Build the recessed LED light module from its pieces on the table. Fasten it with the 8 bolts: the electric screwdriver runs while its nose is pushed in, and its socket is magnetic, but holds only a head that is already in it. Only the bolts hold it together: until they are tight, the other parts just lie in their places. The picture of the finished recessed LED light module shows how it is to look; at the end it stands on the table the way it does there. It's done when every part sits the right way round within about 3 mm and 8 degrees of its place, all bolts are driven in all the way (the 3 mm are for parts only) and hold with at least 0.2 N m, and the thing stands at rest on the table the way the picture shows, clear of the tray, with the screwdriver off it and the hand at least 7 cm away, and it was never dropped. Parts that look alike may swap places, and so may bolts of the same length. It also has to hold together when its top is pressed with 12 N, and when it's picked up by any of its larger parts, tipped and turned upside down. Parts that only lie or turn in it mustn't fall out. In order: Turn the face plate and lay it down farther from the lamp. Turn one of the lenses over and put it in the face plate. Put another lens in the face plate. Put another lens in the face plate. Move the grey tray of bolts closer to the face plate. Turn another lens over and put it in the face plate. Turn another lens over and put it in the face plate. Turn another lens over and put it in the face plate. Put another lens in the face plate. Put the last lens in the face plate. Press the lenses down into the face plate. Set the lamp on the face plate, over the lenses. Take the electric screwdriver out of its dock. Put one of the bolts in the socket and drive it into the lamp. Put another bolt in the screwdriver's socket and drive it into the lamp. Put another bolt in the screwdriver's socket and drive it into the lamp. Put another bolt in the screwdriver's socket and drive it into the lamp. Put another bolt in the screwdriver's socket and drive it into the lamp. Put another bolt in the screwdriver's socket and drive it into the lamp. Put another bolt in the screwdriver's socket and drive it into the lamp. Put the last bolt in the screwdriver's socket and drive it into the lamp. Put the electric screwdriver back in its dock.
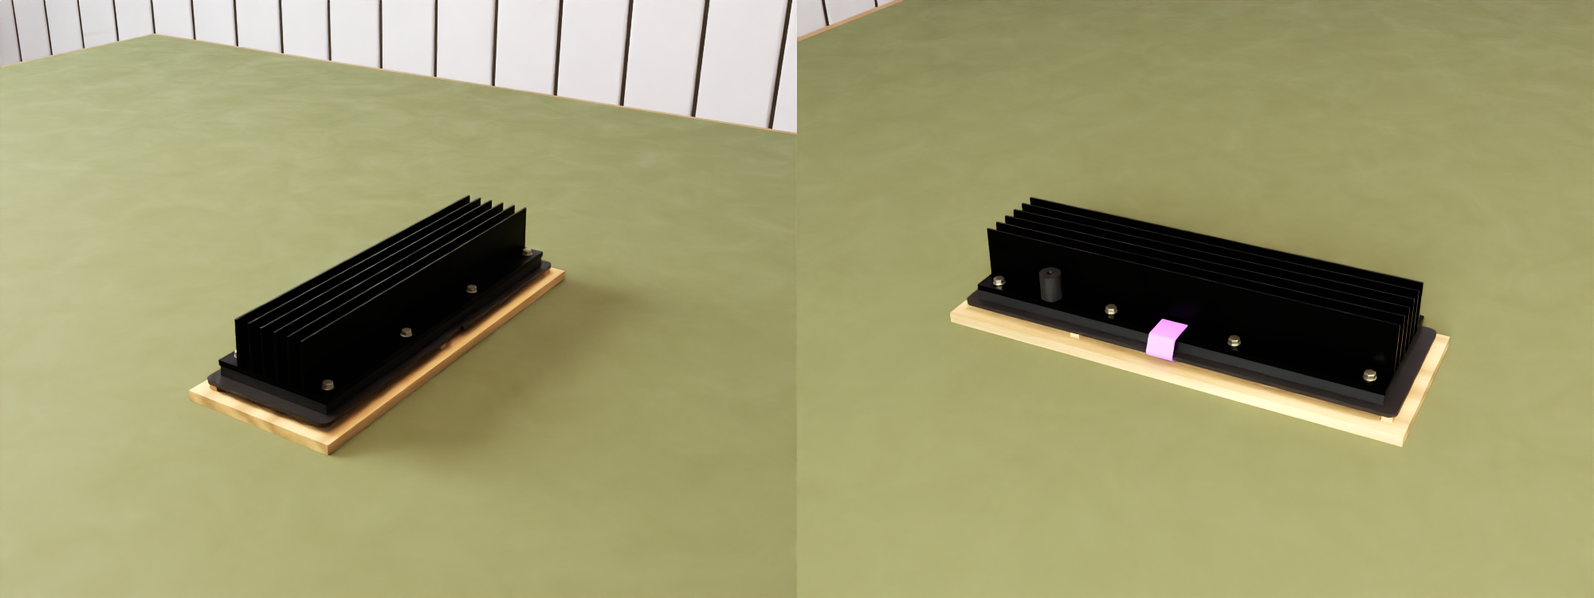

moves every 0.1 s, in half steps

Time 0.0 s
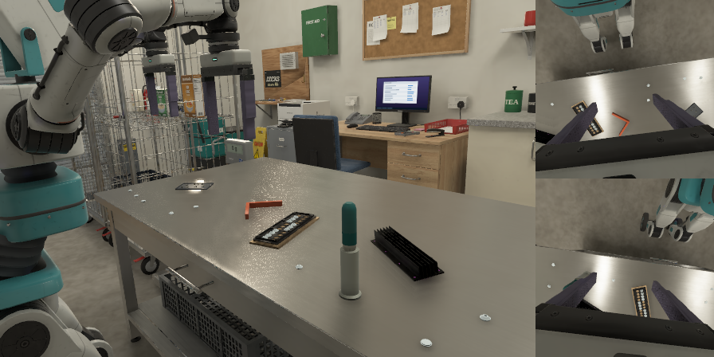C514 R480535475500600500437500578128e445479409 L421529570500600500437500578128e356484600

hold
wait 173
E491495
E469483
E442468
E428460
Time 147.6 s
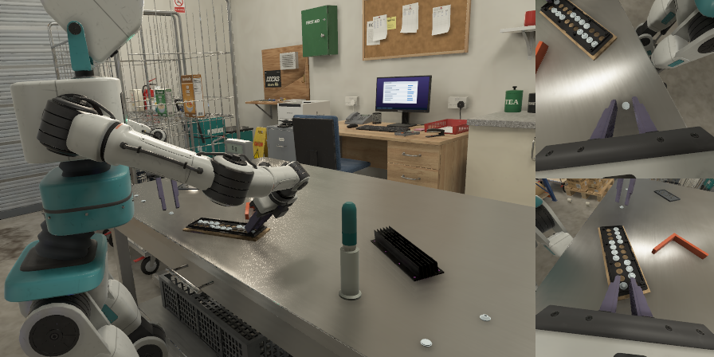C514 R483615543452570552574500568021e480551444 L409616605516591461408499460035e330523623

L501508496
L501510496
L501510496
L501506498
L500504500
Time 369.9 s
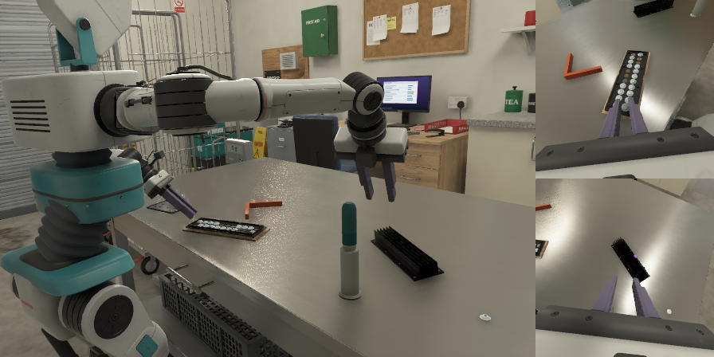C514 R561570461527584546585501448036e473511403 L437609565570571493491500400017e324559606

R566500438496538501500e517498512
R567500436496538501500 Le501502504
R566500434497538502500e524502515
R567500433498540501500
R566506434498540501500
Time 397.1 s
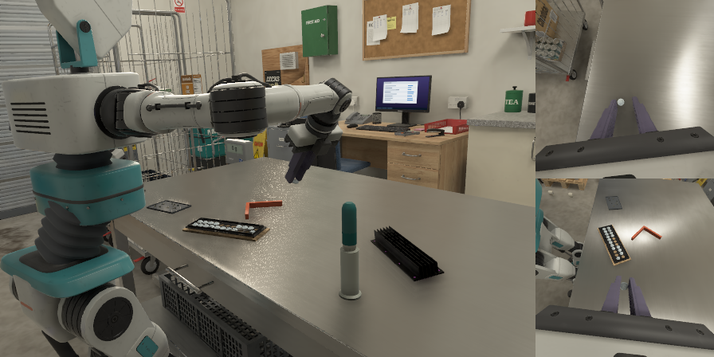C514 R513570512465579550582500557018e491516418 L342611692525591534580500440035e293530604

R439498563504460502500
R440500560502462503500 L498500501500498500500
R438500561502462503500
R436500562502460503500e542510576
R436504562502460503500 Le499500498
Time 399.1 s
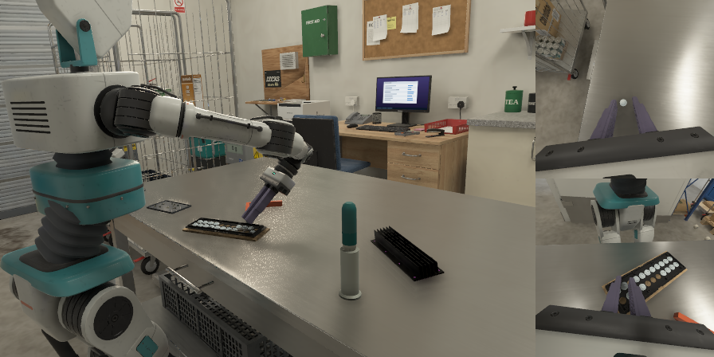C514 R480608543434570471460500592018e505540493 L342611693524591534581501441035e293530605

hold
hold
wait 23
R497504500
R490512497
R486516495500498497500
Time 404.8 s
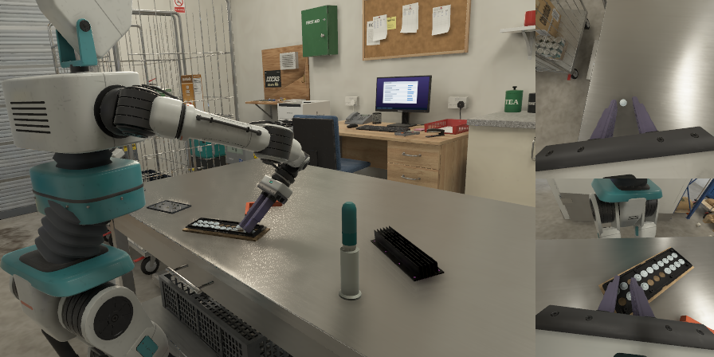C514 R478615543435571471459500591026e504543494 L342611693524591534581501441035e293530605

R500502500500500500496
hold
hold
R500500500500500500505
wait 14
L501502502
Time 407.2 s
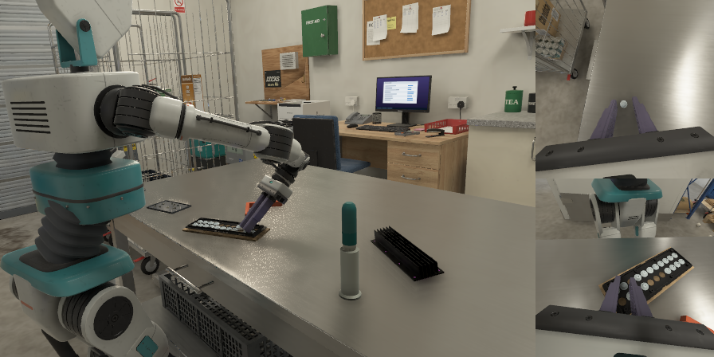C514 R478615543435570471459500591021e503543494 L342614694524591534581500441035e295532606

L500510507
L500510507
L501510504
L501510504
L502510506
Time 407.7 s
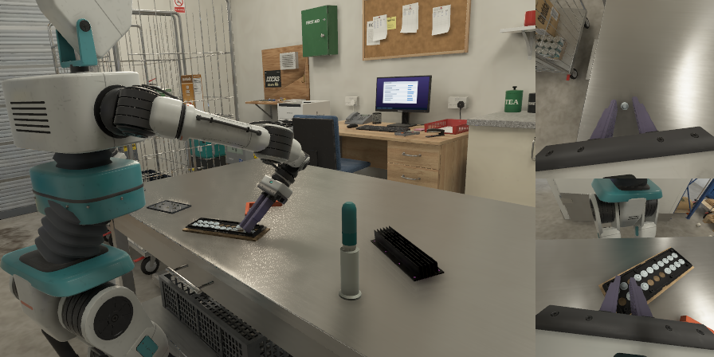C514 R478615543435571471459500591021e503543494 L343616695524591534581500441035e297533607

L502510506
L501508504
L501506502
L503506500
L500504500
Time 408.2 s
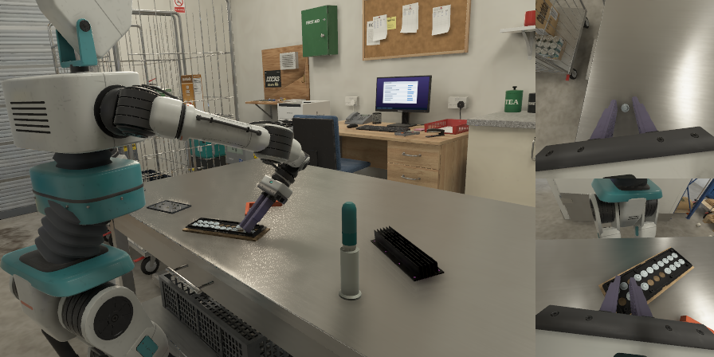C514 R478615543435571471459500591021e503543494 L343619696525591534581500441035e299535607

L497504500
L497504500
L500504500
L503504500
L503506500
L500508500
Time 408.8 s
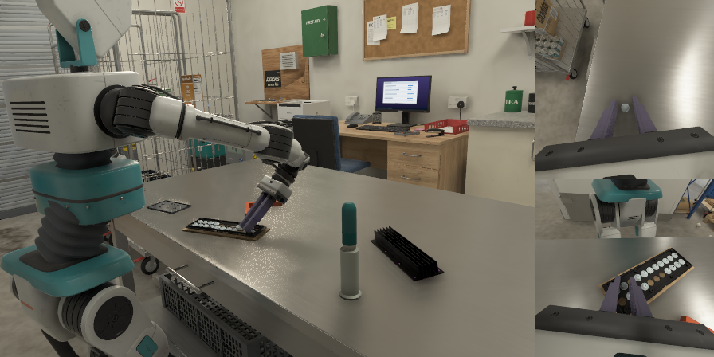C514 R478615543435571471459500591021e503543494 L343619696525591534581500441035e299535607

hold
L500502500
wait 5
L503502500500500500496
hold
L503502500500500500496
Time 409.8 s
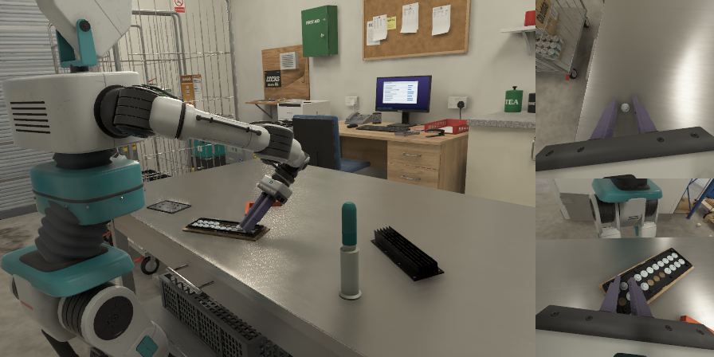C514 R478615543435571471459500591021e503543494 L343619696524591534581500441035e299535607

L501502502500500500505
L498502501500500500505
hold
L498502501500500500496
hold
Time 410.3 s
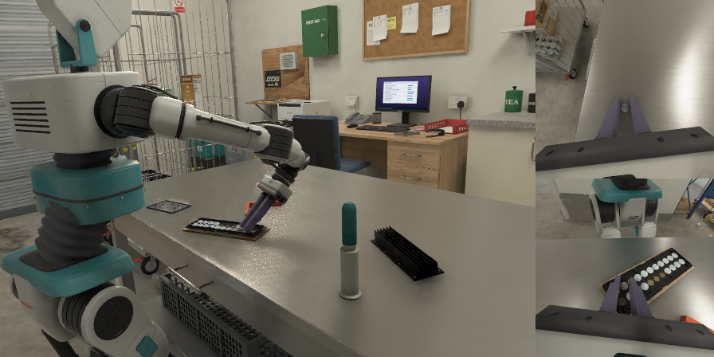C514 R478615543435571471459500591021e503543494 L343619696525591534581500441023e299535607

L500502500501500502496
hold
L500502500500500500496
hold
L500502500500500500496
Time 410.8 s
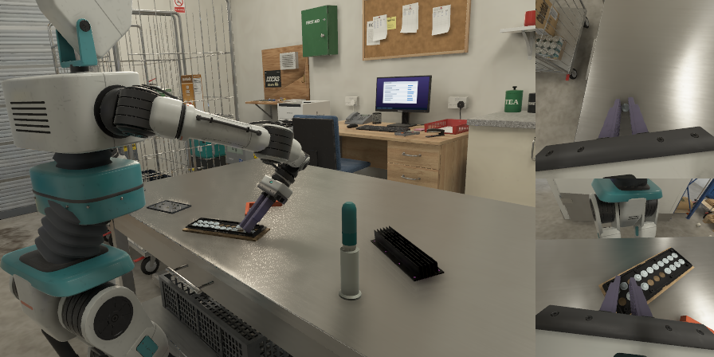C514 R478615543435571471459500591021e503543494 L343619696524591534581501441017e299535607

L501502502500500500505
hold
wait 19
R500494500 L501494502
R500484500 L501484502
R502474499500504500500 L507472492502504499500
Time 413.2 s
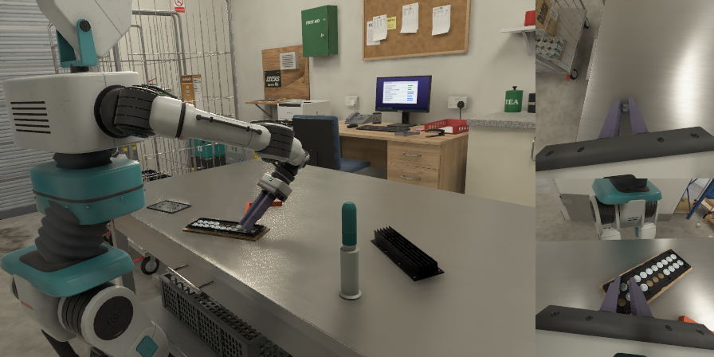C514 R478613543435571471459500591021e504542493 L343617696525591534580501441017e298534607

R503464498502510499500 L519466478502510499500
R513462498503522498500 L535468464502518499500
R522468496504538495500 L549474449502526496500
R531468495507552492500 L558480437502532496500
R537464493506562491500 L563480434502534496500
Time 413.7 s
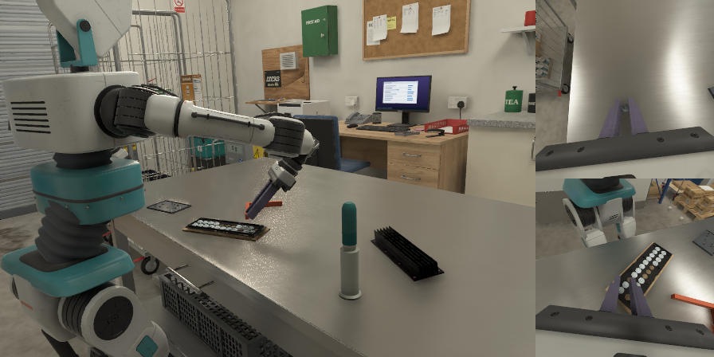C514 R482604542433574493486498599021e509537476 L354610685532589531568501426017e292530604

R538460491506566491500 L564482432502532496500
R538460491504566489500 L565488430501532494500
R538460494502566489500 L565492430501532494500
R536460495500566490500 L563494431501532494500
R536460495499568488500 L563498431501530494500
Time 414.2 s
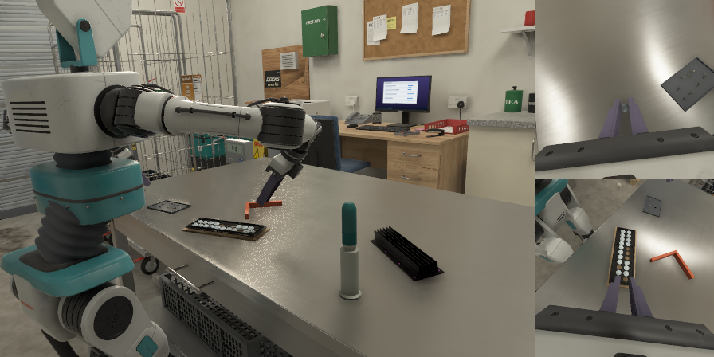C514 R493593540451581533548493587021e507527446 L371607666544587521542501409017e289529602

R539458496497568490500 L563500431501530494500
R539456496496566491500 L564498428501530494500
R541458495494566489500 L564498428501530494500
R540458493493568490500 L564498428500530497500
R539458496492568493500 L564498428499530496500e521508515
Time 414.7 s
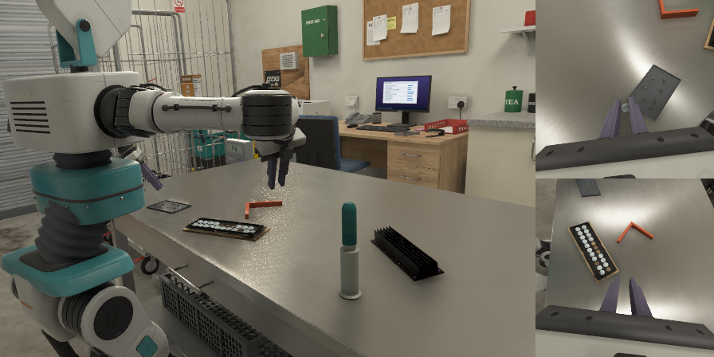C514 R505580539493586550593487535021e501519431 L391606644553585507512501401017e291531603

R539460496491568494500 L563496431499530496500
R539460496490568493500 L563496431499530496500
R536460495488568494500e523496541 L562498429499530496500
R536460495488570497500 L562502429498530494500
R536462495489568498500 L561502427498530494500
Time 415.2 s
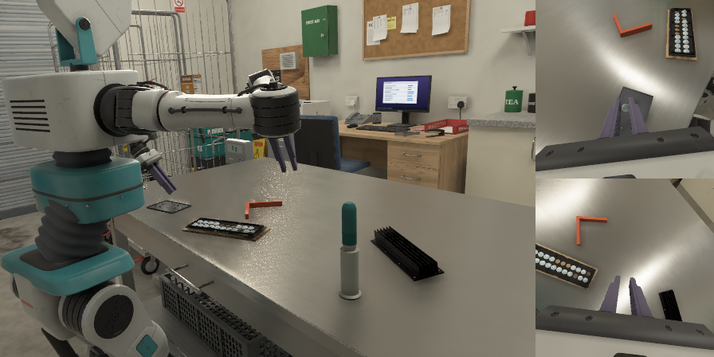C514 R515568537526590534595483473021e505519439 L408606624556582490483500402017e300535608

R536466495489562498500e525496571 L558502427499530496500
R530470497490552500500 L559498429499530496500e545524517
R522478496493540500500e514492552 L562498429498528494500
R516482495494530499500 L562500429496528495500e556530515
R512484496496524501500e506486528 L562498432499530496500
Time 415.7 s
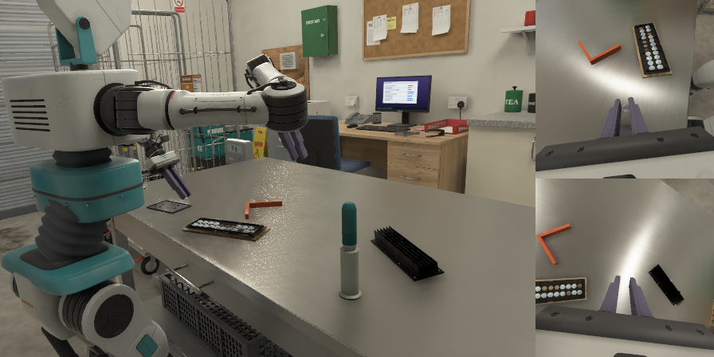C514 R522561537536592516578480440021e510519454 L424605606555580475458500409017e313541612

R506496498497514502500 L560502430498530497500e567530513
Re502492506 L561498435498530497500
R500502500 L562500432496530495500
L562496432498528494500
R499502498500500500500 L559502429498528497500
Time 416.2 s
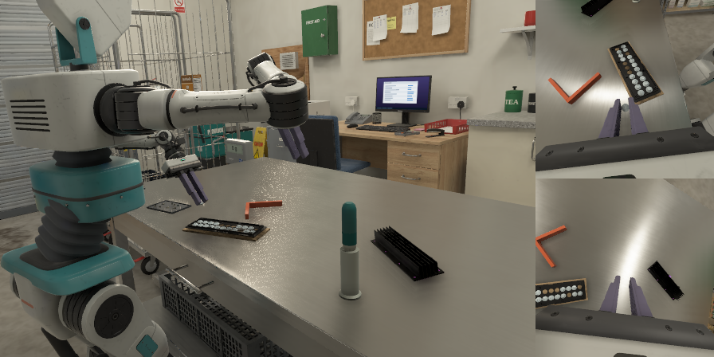C514 R523561536536593512574480436021e510517456 L442606585547577456432500427017e334547613

L559500431498530497500
L557502433496530495500
L557504433496530495500
L559504431496530498500
L562504432496530498500
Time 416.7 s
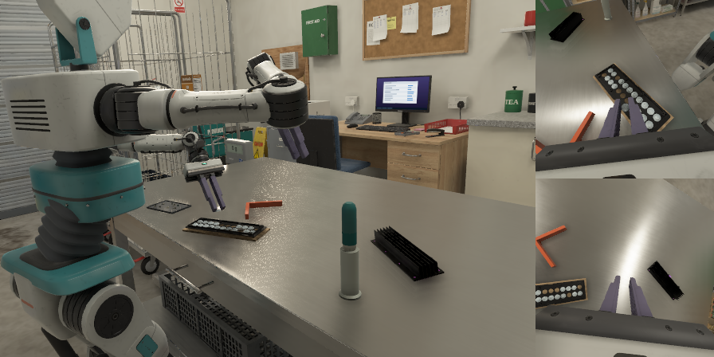C514 R523561536536592512574480436021e510517456 L459606565533573441413500451017e359551608

L560506436498530497500
L555508439498530497500
L548508447496526498500
L540506460499520498500
L530504473499514498500
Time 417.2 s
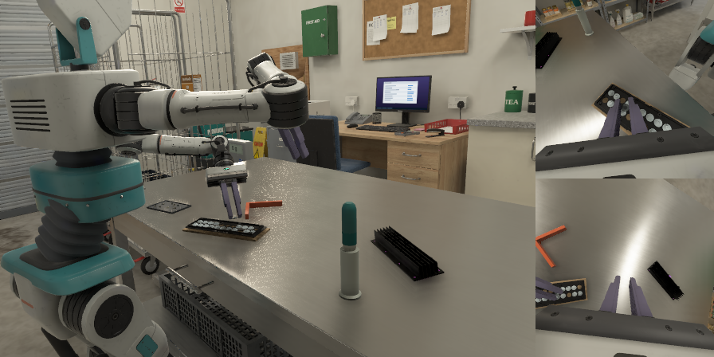C514 R523561536536592512574480436021e510517456 L472608551518571432403500474017e384551594

L517504480500508500500
L509502488500504500500
hold
hold
hold
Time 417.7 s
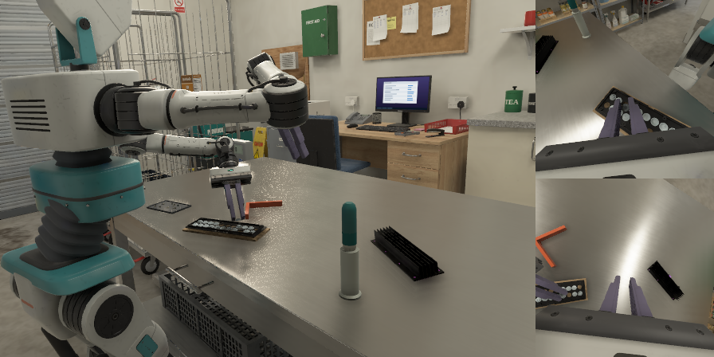C514 R523561536536593512574480436021e510517456 L474609549516570431403500477017e389550590

hold
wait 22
L502504493
L507510482
L508516477
L509518476
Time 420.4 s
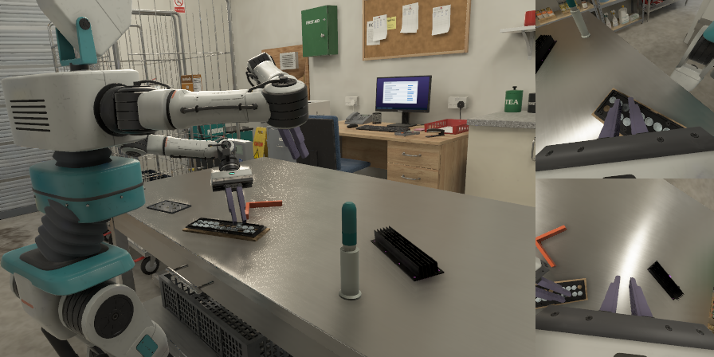C514 R523561536536593512574480436021e510517456 L475611545516570431403500477017e390550588

L507518482502498499500
L501516492
L499512498
L500508503
L500504503
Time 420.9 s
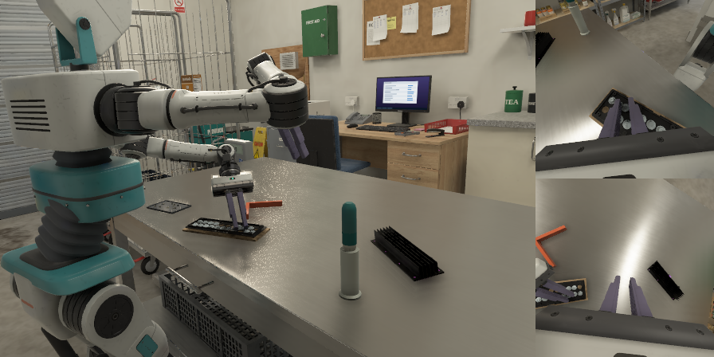C514 R523561536536593512574480436021e510517456 L476614544517571431403501476017e390552586

L500504503
L499504506
hold
L500502503
L500502503501500502515
L500502503501500502504
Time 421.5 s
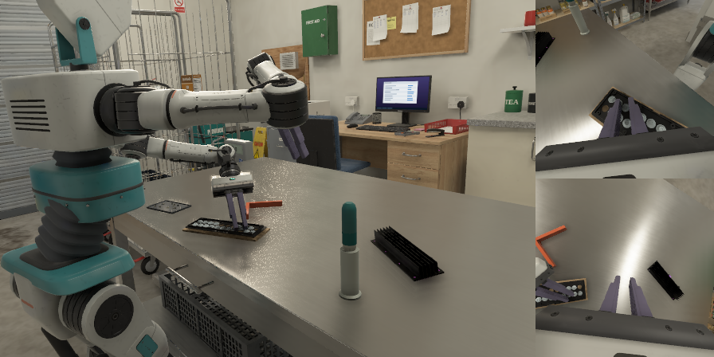C514 R523561536536592512574480436021e510517456 L476615544517571431403500476017e391552586

hold
hold
L500500500500500500496
hold
hold
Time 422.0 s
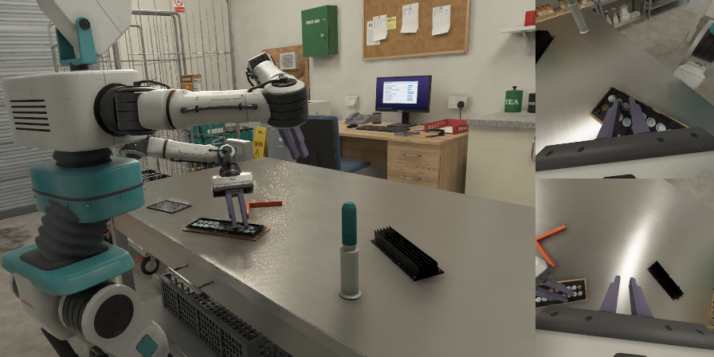C514 R523561536536593512574480436021e510517456 L475615545517571432403500476021e391552586

hold
L500500500500500500496
hold
L500500500500500500496
hold
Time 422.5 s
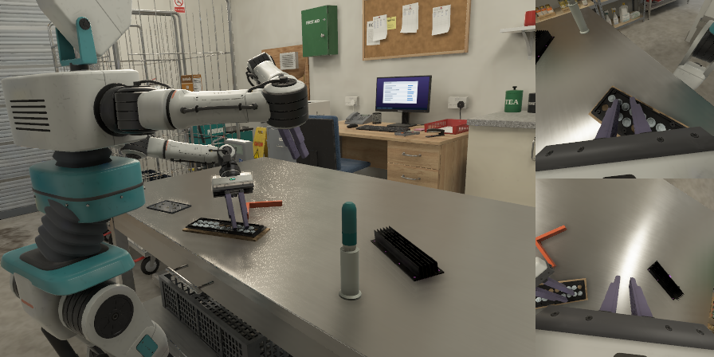C514 R523561536536593512574480436021e510517456 L475615545517571431403500476024e391552586

L500500500500500500497
hold
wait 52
R498502501 L500496500
R491510502498500501500 L500488500
R481520502498498504500 L498478501
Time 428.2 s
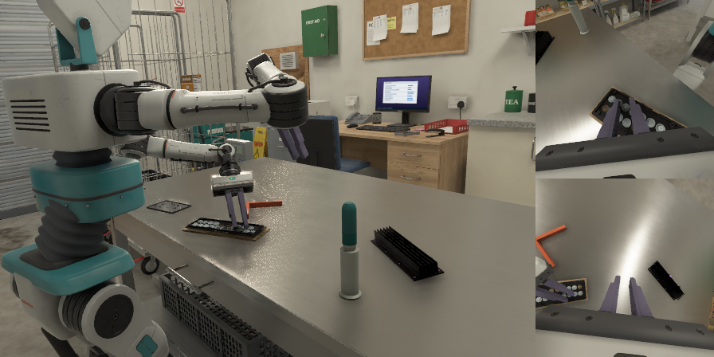C514 R522562536536593512574480436021e510517457 L475614545517571431403500476021e391552586

R467538502497496510500 L493470508502498499500
R451554504497494512500 L484466519506494501500
R440568507495492514500 L467468537511488502500
R437574509494490515500 L453472550514484502500
R434576512495490516500 L441474559516482501500
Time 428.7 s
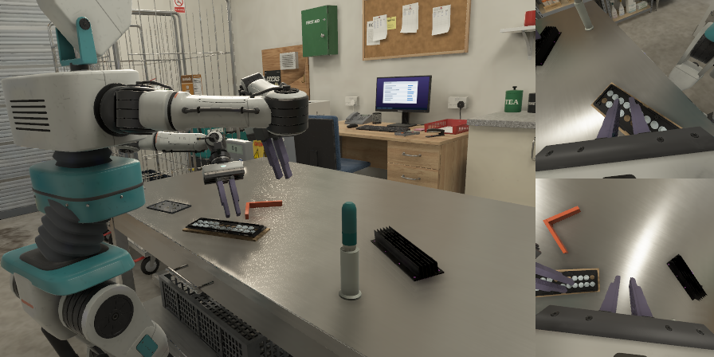C514 R509577538524597510580486442021e511522459 L469606552522576439405502468021e379548599

R434576512495490516496 L436474562517480502500
R436574510494490515500e502522526 L434470562516478505500
R437574509492490516496 L434470559518480507500
R439570508492488516496 L438470561518480507500
R444564505494488515500 L439468563518478507500
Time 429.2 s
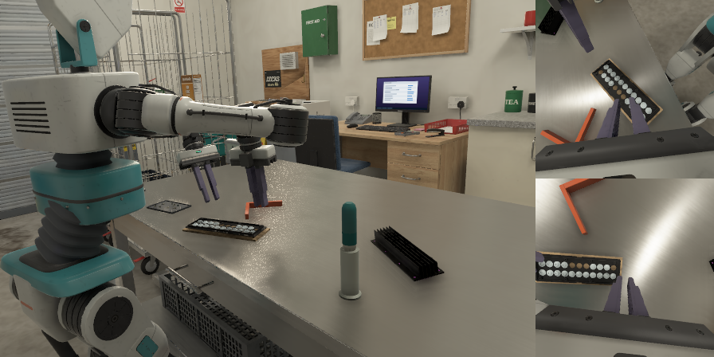C514 R491598541509600504587495451013e511530467 L451598570530586459414506449021e357540614

R452554503495492514497 L436470562516478508500
R464542505496494511500 L435470560514478509500
R475528503496494508500 L438472561514476509500
R487516502 L439472563514472509500
R496508501 L439472563512468509500
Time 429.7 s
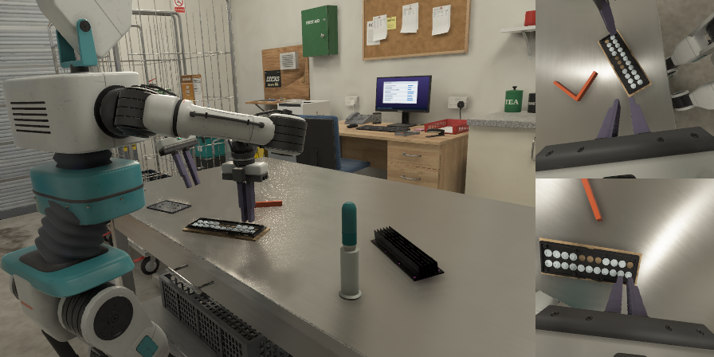C514 R482608542500600500590500456010e510535472 L433589587531593480428509431021e340531618

R500502500500500500500 L441470561510466507500e441466504
L441470559509462506500
R500498500 L440472557506460505500
L442472556504456502500
L446470555504454502500
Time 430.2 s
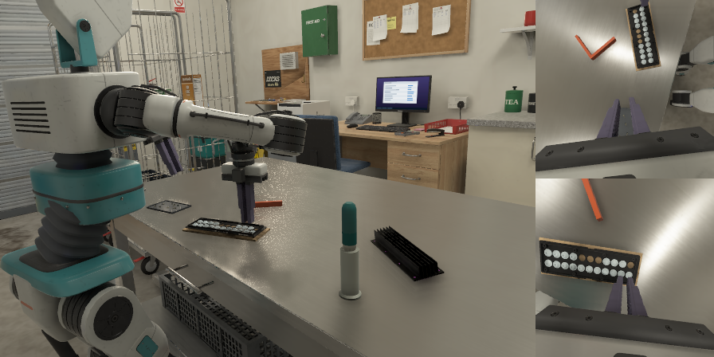C514 R481609541500600500590500456010e510535472 L417581604531595499459513410021e322524618

L445474553504452502500
L448476554503450500500
L448476554502448499500
L448476554503448498500
L448474554504448499500
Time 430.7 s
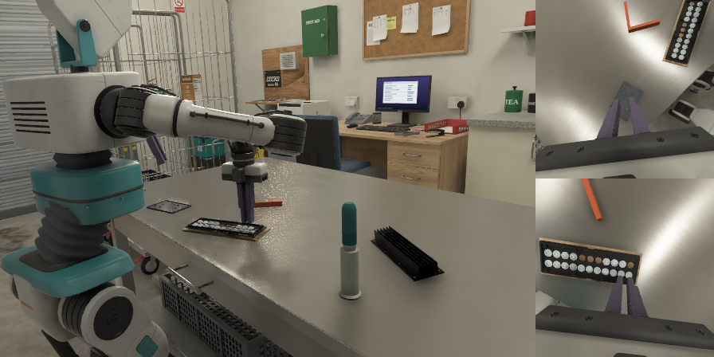C514 R481609542500600500590500456010e510535472 L403574617529595515502515401021e309520614

L448472554504448499500e472482489
L448474554504448499500
L448478554503448500500
L448478554503448500500
L448478554504450502500
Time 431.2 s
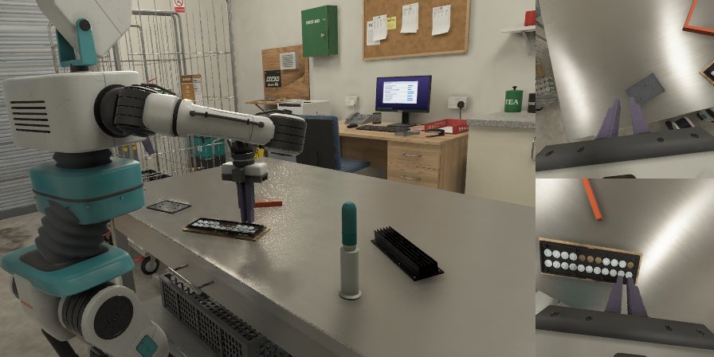C514 R481609541500600500590500456010e510535472 L387567634517594531554518418021e302517611

L451478551504452502500
L456478548504456502500
L465482536504464502500
L475488526503472500500
L482490519503480500500
